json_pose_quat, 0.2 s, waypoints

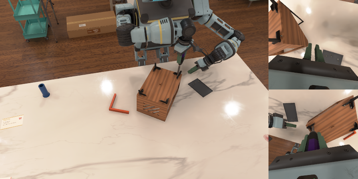R 454 2 314, 0 1 -100, 56 -83 -1, 29. L 387 129 126, -18 -62 -76, -36 76 -54, 12. Base. Camera 1256 -431 1082, -63 13 -76, 20 98 -1
{"right": {"position": [0.454, 0.002, 0.314], "rotation": [0.006, -0.956, -0.294, 0.000], "gripper": 0.029}, "left": {"position": [0.387, 0.129, 0.126], "rotation": [0.148, 0.145, -0.927, 0.313], "gripper": 0.012}, "base": [0.000, 0.000, 0.000]}

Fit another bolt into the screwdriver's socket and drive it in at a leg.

{"right": {"position": [0.454, 0.002, 0.310], "rotation": [-0.001, -0.957, -0.289, 0.001], "gripper": 0.000}, "left": {"position": [0.389, 0.139, 0.106], "rotation": [0.075, 0.019, -0.971, 0.227]}, "base": [-0.001, 0.000, 0.000]}
